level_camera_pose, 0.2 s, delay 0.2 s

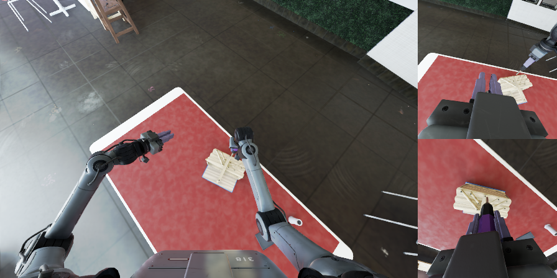R 158 791 245, 0 100 -1, 100 0 -5, 32. L -190 621 264, 60 53 60, 71 0 -71, 13. Base. Head 0 69. Camera 1125, 0 93 36, 100 0 0
R540698311500600499600500495032 L452655316560553560571500429013 B500500500 E500500

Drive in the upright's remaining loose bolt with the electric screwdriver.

R537697313500600499600500495021 E501500
